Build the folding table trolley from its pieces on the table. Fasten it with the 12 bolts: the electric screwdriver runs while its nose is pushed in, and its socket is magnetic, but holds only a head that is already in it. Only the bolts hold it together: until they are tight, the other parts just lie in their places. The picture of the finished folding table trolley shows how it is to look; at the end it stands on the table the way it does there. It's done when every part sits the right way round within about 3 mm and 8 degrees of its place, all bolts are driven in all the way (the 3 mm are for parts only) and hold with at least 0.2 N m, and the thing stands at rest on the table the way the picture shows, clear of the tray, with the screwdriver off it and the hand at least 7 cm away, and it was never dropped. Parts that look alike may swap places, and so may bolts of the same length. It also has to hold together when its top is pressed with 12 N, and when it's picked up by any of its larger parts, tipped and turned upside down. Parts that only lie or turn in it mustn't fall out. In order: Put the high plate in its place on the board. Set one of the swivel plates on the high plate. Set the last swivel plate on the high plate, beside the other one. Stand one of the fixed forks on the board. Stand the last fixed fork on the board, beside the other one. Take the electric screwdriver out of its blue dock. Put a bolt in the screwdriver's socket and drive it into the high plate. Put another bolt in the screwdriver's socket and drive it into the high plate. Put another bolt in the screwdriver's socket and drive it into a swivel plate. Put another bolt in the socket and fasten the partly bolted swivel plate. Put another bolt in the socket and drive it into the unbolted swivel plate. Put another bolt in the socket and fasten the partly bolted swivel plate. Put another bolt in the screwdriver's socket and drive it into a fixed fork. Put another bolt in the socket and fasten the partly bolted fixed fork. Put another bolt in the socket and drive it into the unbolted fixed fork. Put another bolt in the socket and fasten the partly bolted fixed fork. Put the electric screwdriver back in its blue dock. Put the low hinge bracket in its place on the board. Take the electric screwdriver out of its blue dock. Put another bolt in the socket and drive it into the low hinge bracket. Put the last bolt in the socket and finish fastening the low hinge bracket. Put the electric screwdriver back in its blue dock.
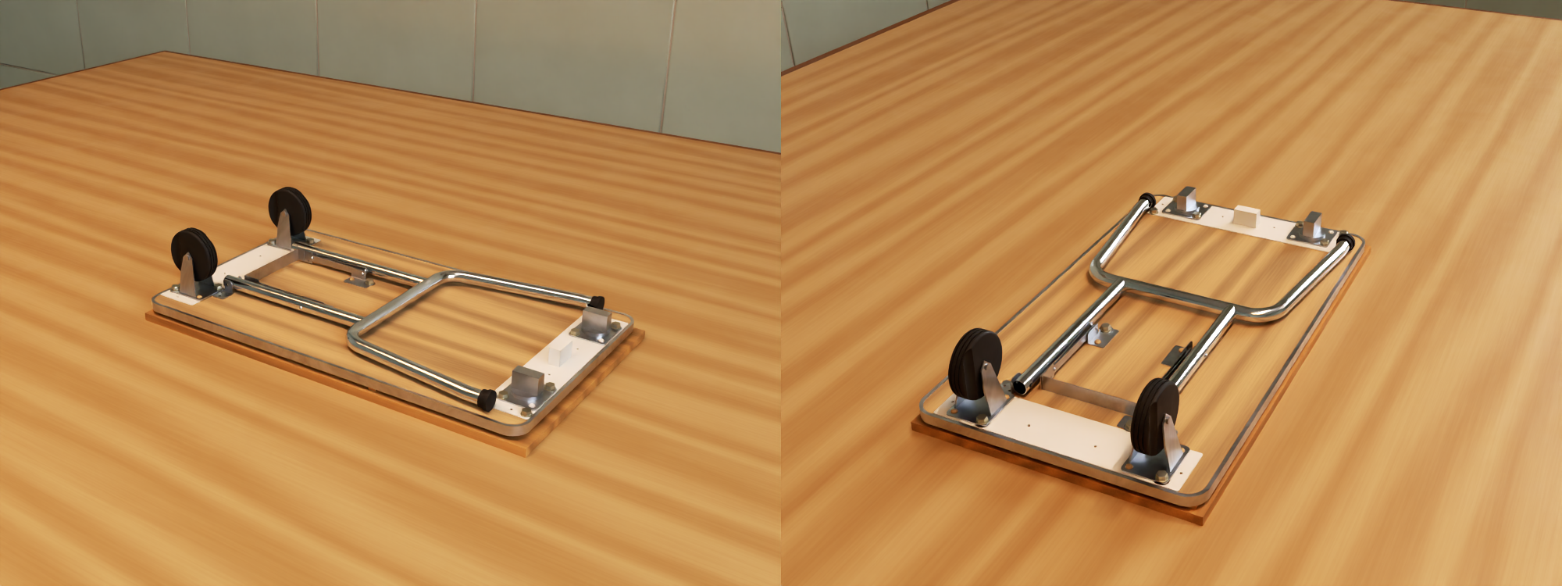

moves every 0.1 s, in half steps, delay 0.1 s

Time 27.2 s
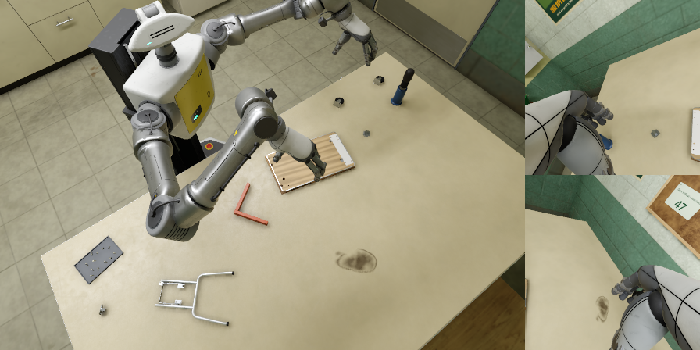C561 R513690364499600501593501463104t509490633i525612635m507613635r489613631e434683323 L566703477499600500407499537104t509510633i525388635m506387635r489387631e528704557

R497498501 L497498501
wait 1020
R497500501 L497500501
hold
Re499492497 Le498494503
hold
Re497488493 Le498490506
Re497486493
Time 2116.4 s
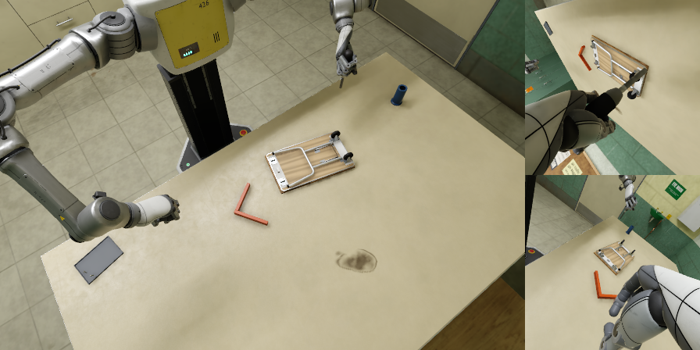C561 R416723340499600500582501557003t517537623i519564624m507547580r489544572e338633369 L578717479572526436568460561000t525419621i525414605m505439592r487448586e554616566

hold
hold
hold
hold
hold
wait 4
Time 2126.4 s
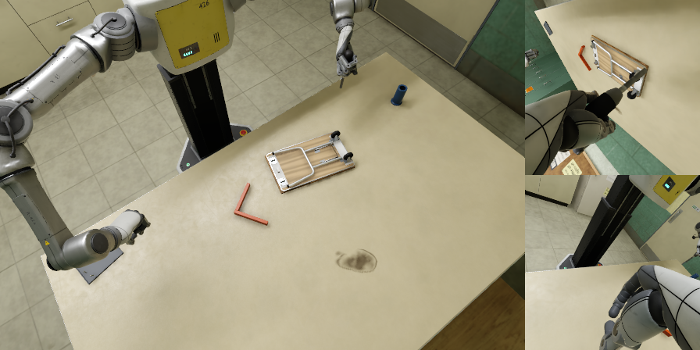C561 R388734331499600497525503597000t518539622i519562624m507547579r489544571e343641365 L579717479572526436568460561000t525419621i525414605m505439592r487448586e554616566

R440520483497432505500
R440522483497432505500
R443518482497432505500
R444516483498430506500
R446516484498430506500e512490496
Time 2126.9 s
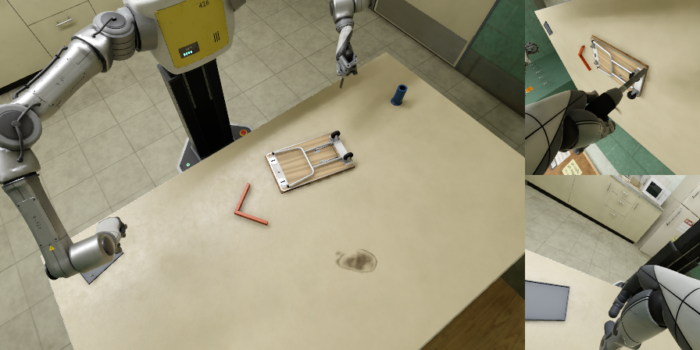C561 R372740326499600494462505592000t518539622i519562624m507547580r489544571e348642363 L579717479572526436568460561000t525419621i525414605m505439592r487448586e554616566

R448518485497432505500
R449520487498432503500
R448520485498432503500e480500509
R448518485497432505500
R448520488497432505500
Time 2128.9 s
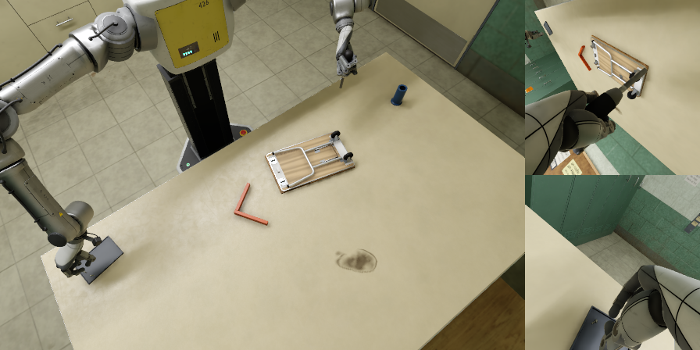C561 R336768313506600493432499427000t518539622i519562624m507547580r489544571e329645373 L579717479572526436568460561000t525419621i525414605m505439592r487448586e554616566

hold
R499498502
hold
hold
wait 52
R500492500508502503500
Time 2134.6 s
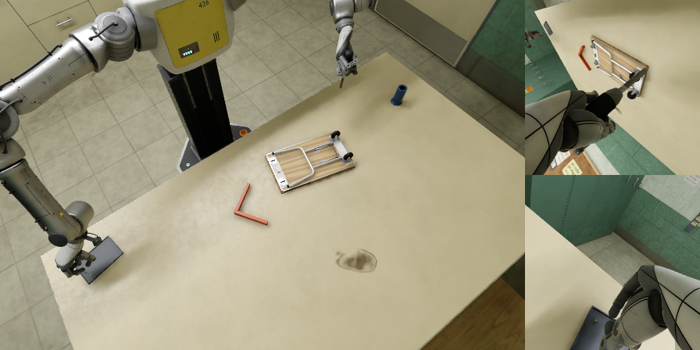C561 R336768313506600493431499427000t518539622i519562624m507547580r489544571e329645373 L578717479572526436568460561000t525419621i525414605m505439592r487448586e554616566

R501484498516504508500
R502484494532506513500
R502490489549508520500
R504492483558506521500
R504494483563504517500
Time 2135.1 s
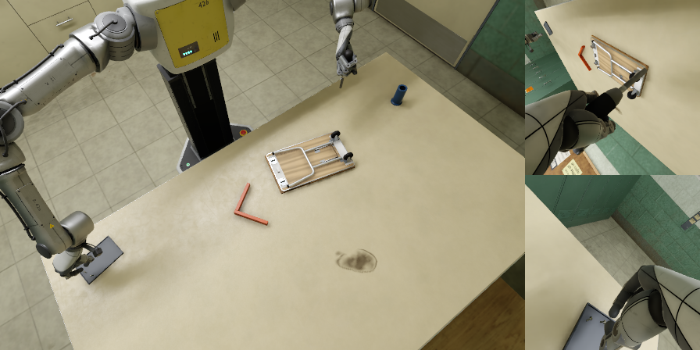C561 R335766312496599516428508431000t518539622i519562624m507547580r489544571e335645369 L578717479572526436568460561000t525419621i525414605m505439592r487448586e554616566

R503496488542488501500
R504494490506466480500
R497492498478458472500
R494492506463462469500
R496494507459466471500
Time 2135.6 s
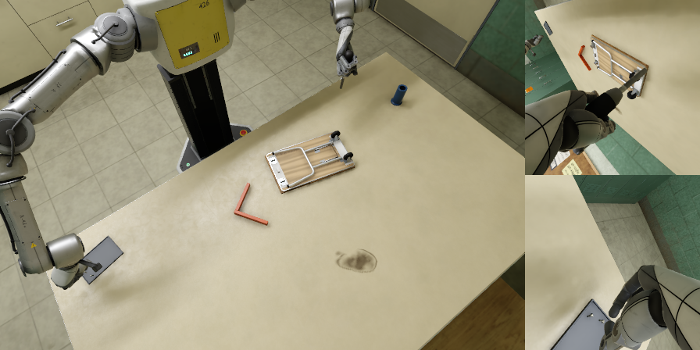C561 R336765309493593537442526423000t518539622i519562624m507547580r489544571e335649369 L579717479572526436568460561000t525419621i525414605m505439592r487448586e554616566

R500498504461470475500
R502502504466474478500
R501502506471476482500
R500508507483484486500
R498518506493494493500
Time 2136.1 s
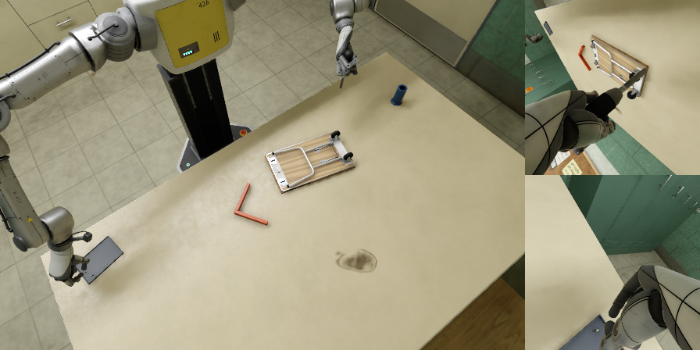C561 R336765308507600505470507405000t518539622i519562624m507547580r489544571e323644377 L579717479572526436568460561000t525419621i525414605m505439592r487448586e554616566

R501516503
hold
hold
R498498503
hold
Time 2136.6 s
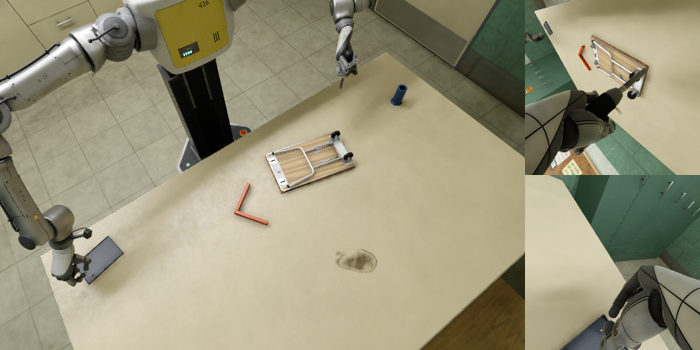C561 R337768309510599502473505404000t518539622i519562624m507547580r489544571e323646377 L579717479572526436568460561000t525419621i525414605m505439592r487448586e554616566

hold
hold
hold
hold
R501498503
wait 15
Re487510509
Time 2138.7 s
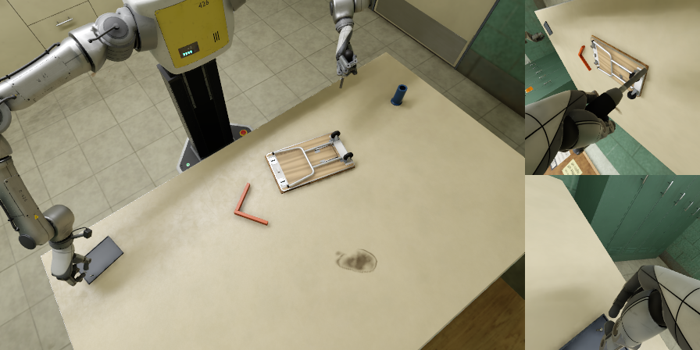C561 R336768309510599502472505404000t518539622i519562624m507547580r489544571e322646377 L578717479572526436568460561000t525419621i525414605m505439592r487448586e554616566

Re478518517
Re476520518
Re478522519
Re479522518
Re479522518
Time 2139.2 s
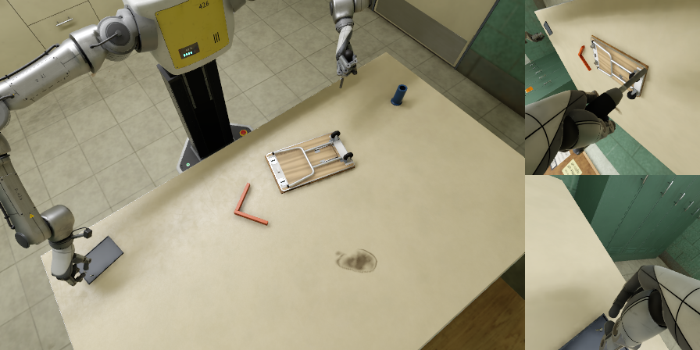C561 R336768309510600502472505404000t518539622i519562624m507547580r489544571e317650381 L578718479572526436568460561000t525419621i525414605m505439592r487448586e554616566

Re480520516
R501500503e481524519
Re481524519 Le503504502
Re480528520
Re483526520 Le503502502
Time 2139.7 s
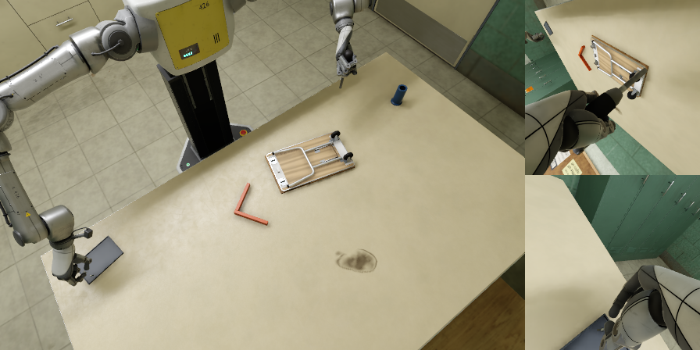C561 R337768309510600502472505404000t518539622i519562624m507547580r489544571e312656387 L579717479572526436568460561000t525419621i525414605m505439592r487448586e554616566

Re482532521
Re483530523
Re482540524
Re483540527
Re484548528
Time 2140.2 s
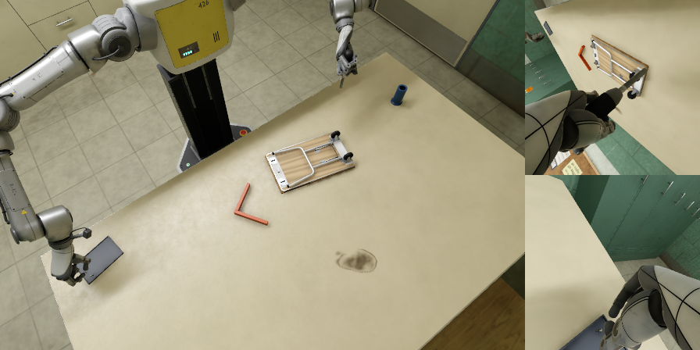C561 R336768309510600502472505404000t518539622i519562624m507547580r489544571e307663393 L578718479572526436568460561000t525419621i525414605m505439592r487448586e554616566

Re486548529
Re490540522
hold
hold
hold
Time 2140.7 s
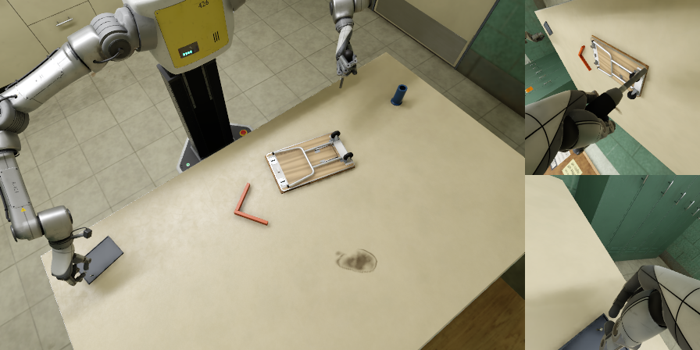C561 R336768309510599502473505404000t518539622i519562624m507547580r489544571e304673399 L578717479572526436568460561000t525419621i525414605m505439592r487448586e554616566

hold
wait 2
R499504502498496499500
R498518499498490499500
R498528499500486500500
R498530499500484500500
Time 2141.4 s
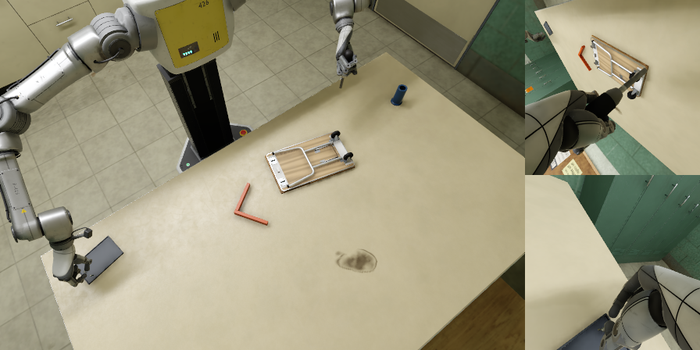C561 R336771308510599502478504403000t518539622i519562624m507547580r489544571e304674399 L578717479572526436568460561000t525419621i525414605m505439592r487448586e554616566

R497530501498486499500
R498530503497492501500
R500528504
R499522502500500500500
R499514502
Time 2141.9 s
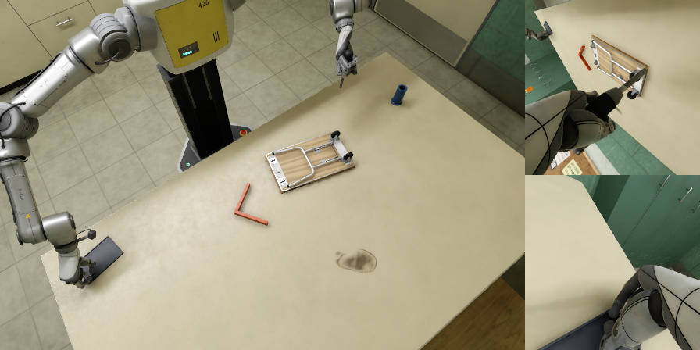C561 R336779308509600502486504401000t518539622i519562624m507547580r489544571e306681399 L578717479572526436568460561000t525419621i525414605m505439592r487448586e554616566

hold
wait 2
R499502502
Rt500502500i500498500
Rt501504500i500496501
Rt501504500
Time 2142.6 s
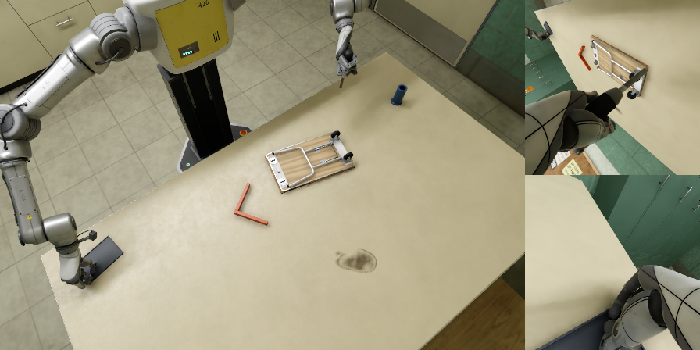C561 R336780308510600502486504401000t518539622i519561623m507547580r489544571e306682399 L578717479572526436568460561000t525419621i525414605m505439592r487448586e554616566

Rt501504500i500496501
Rt500501500i500500501
Rt500503499i500498499m500500499r500500498
Ri500497499m500500497r500500497
Rr500500497
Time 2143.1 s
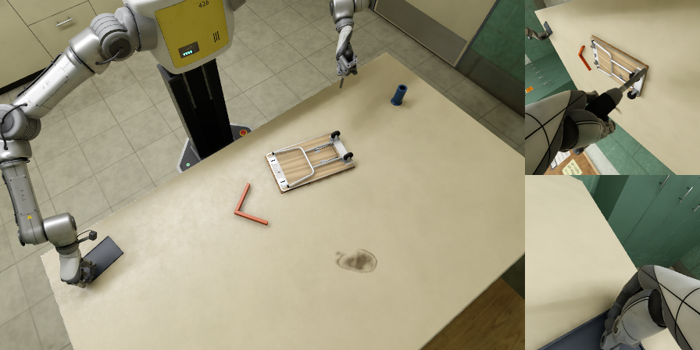C561 R336780308510600502486504401000t518543622i520557623m507547579r489544571e306682399 L578717479572526436568460561000t525419621i525414605m505439592r487448586e554616566

Rm500500497r500500497
Rt500503499m500500497r500501498
Rr500501498
hold
Ri500499499
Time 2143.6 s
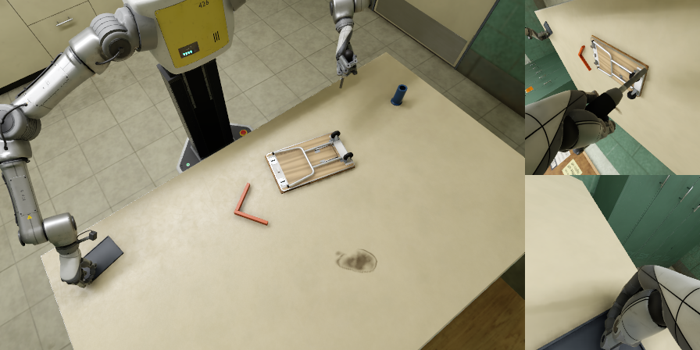C561 R336780308510600502486504401000t519544622i520556623m507547575r489544566e306682399 L578717479572526436568460561000t525419621i525414605m505439592r487448586e554616566

hold
hold
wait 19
Ri500499500
hold
hold
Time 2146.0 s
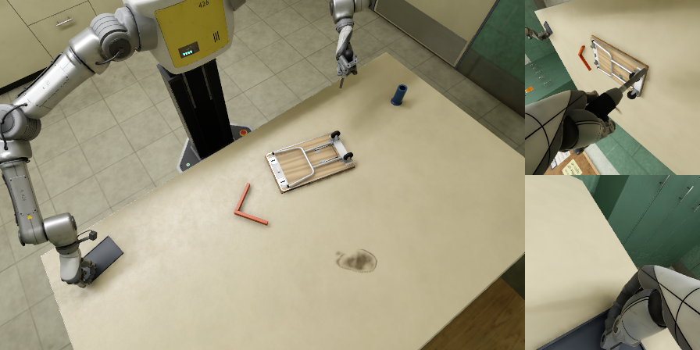C561 R336780308510600503486504401000t519544622i520556623m507547574r489545566e306682399 L578717479572526436568460561000t525419621i525414605m505439592r487448586e554616566

hold
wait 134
R499498502
R501484503 L491500487
R504464505i500499500 L480506468497498501500
R516456512505518496500 L481504448493492500500r500501497
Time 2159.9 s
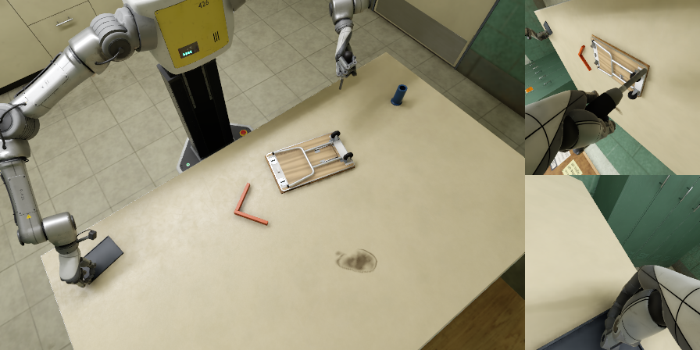C561 R336778309509600503486504401000t519544622i520556623m507547574r489545566e306681399 L577718477573526436568460561000t525419621i525414605m505439592r487448586e555617566

R528460523510544492500e496484500 L488496433486484500500
R537470528511560490500t500503499 L495490423479476499500
R542478531513566491500 L500484415477470499500r500501496
R547484535515566491500 L506484409476464501500m500502497
R551488535517566492500 L511488405476458504500
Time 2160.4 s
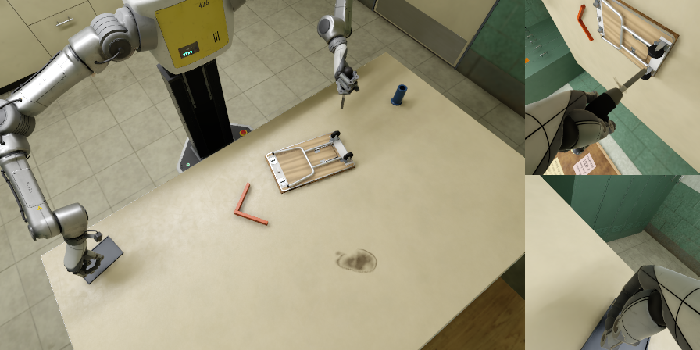C561 R345770315519598504444515419000t519544622i520556623m507547574r489545566e305678398 L577716456585516450553471580000t525419621i525414605m505439592r487449585e561643570

R556490538517568492500 L516496401482454510500e529674417
R561492542519566493500 L517504399486454517500
R562492544520566494500 L511514400492456523500
R564492548521566492500 L506522404498460529500
R568492550523566493500e549552479 L495532411505470534500r500501496e501566368
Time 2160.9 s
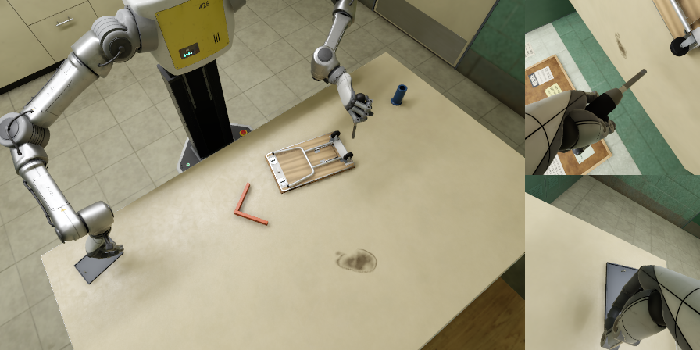C561 R361768326529596504409529470000t519545622i520556623m507547574r489545566e312686393 L582718431596525486518486597000t525419621i525414605m505439592r487449585e567686547

R570492550522564495500 L486538418507480538500
R575494553524564496500 L480542421510488540500
R579496555524564496500e553530470 L475546424510494540500m500502497
R582496554525564497500e549510465 L468546427510500540500
R579496555525564497500e546504465 L461546430510506540500
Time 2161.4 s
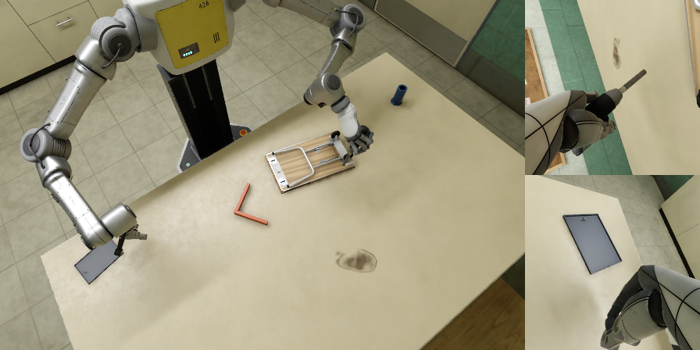C561 R380767340535594502412533533000t519545622i520556623m507547574r489545566e324697388 L577732409583556504508480598000t525419621i525414605m505440592r487450585e566699516

R580498556524564499500i500498500e543504470 L455542433509510539500
R582498557525562502500e542504472 L452540438507514538500
R585498557525560502500i500498499e543508478 L449540442507516538500
R588496556522558502500t500503499i501497499 L446540444505520537500
R589496554521554504500t500503499 L440536445503522535500r500501496
